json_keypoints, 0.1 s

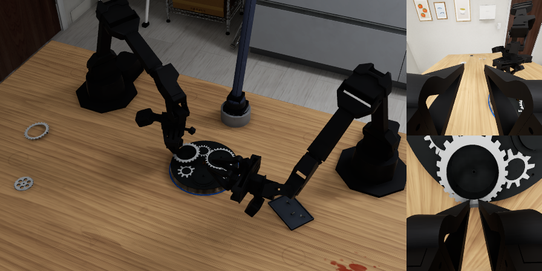R 268 -95 54, 2 -8 -100, 93 36 -1, 11. L 416 103 202, 0 -100 1, -100 0 -10, 30. Camera 1323 502 1231, -66 -31 -68, -41 91 -1
{"right": {"points": [265.4, -85.2, 173.9, 253.5, -100.3, 54.4, 282.4, -89.0, 54.1]}, "left": {"points": [415.5, 222.7, 201.0, 390.6, 102.6, 199.6, 440.6, 102.7, 204.4]}}

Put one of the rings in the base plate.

{"right": {"points": [265.2, -85.4, 171.9, 258.1, -98.4, 52.3, 277.7, -90.8, 52.2]}}
